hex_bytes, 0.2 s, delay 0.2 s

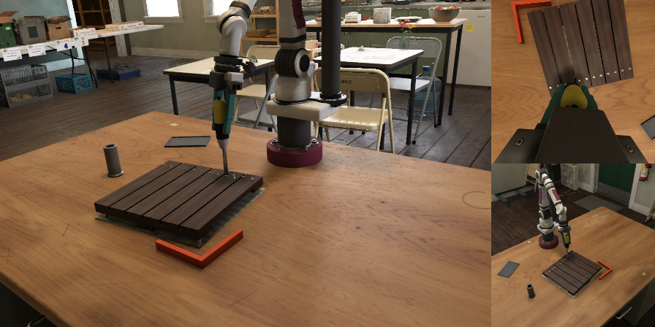R -83 327 1030, -18 97 -16, -67 0 75, 33. Camera 506, -3 38 92, 100 7 0

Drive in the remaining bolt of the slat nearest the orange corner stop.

7D87817DC800800800FFF
